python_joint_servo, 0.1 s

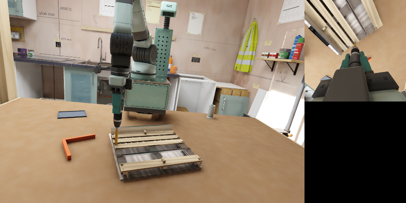R joints 26 37 20 112 -20 35 -75, 443 -114 945, 0 0 -100, 99 -14 0, 30. Camera 1062 -43 1160, -96 8 -27, 5 99 11
arm.servo_j([0.458, 0.638, 0.346, 1.949, -0.352, 0.607, -1.316])
arm.gripper.move(0.030)

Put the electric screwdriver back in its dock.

arm.servo_j([0.464, 0.628, 0.352, 1.947, -0.346, 0.620, -1.321])
arm.gripper.move(0.000)
